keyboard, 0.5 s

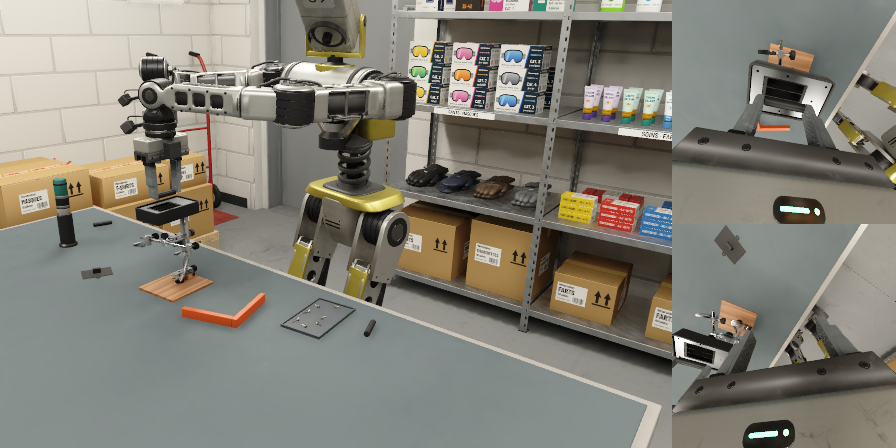R -437 321 1435, 0 100 0, -6 0 100, 84. L -371 355 1229, 0 100 0, 55 0 83, 54. Base. Camera 595, 1 33 94, 100 -2 0

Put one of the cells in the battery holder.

L> a1 f4 x8
